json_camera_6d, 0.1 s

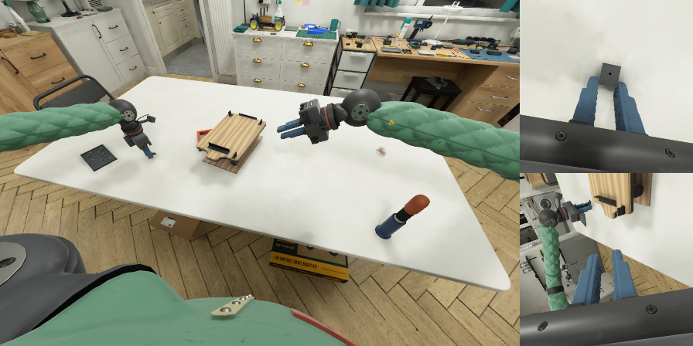R 70 -123 568, -84 17 52, 49 65 58, 15. L -493 -83 831, 0 65 76, 72 53 -45, 20. Camera 594, 0 -65 -76
{"right": {"position": [0.070, -0.123, 0.568], "rotation": [0.239, -0.738, 0.632, 0.488, 0.653, 0.579], "gripper": 0.015}, "left": {"position": [-0.493, -0.083, 0.831], "rotation": [0.691, -0.549, 0.470, 0.722, 0.528, -0.447], "gripper": 0.020}}

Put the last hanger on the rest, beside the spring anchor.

{"right": {"position": [0.070, -0.123, 0.568], "rotation": [0.238, -0.738, 0.632, 0.488, 0.653, 0.579], "gripper": 0.015}, "left": {"position": [-0.492, -0.088, 0.826], "rotation": [0.691, -0.549, 0.470, 0.722, 0.529, -0.445], "gripper": 0.000}}
